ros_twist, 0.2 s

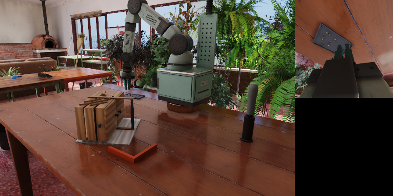R 66 -430 832, -5 -9 -100, 90 -44 -1, 12. Camera 1039 682 1165, -70 -66 -27, -68 73 -1

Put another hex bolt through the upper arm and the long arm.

twist: {linear: {x: -0.107, y: -0.017, z: -0.116}, angular: {x: 0.08, y: -0.05, z: -0.05}}
gripper: {position: 0.012}
